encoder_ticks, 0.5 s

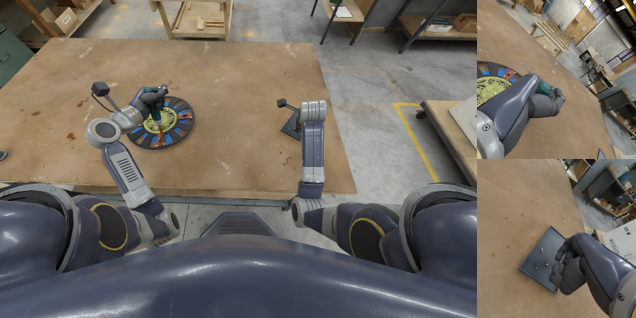R joints 4 20 -3 97 -17 -84 28, 530 -261 784, 0 0 -100, 86 -51 0, 1, tips 17 35 106, 19 58 108, 6 43 74, -10 40 66, -21 39 60. L joints 30 12 -2 111 54 -69 43, 528 224 965, 47 -85 -24, -86 -50 12, 0, tips 34 -66 101, 20 -40 66, 5 -39 66, -9 -34 62, -22 -32 59. Torso joints 510. Base. Head 0 64. Camera 96 1 1350, 44 0 -90, 0 -100 0
2092,2273,2008,3148,1858,1095,2363,1,17,35,106,19,58,108,6,43,74,-10,40,66,-21,39,60,2390,2187,2028,3313,2664,1264,2536,0,34,-66,101,20,-40,66,5,-39,66,-9,-34,62,-22,-32,59,510,0,0,2048,2049,2772

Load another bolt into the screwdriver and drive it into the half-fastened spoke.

2092,2274,2008,3146,1858,1096,2363,1,17,35,106,18,58,108,6,43,74,-10,40,66,-21,39,60,2408,2096,2061,3422,2815,1324,2469,0,33,-67,100,21,-46,56,6,-46,54,-11,-44,54,-22,-40,48,510,0,0,2048,2047,2772
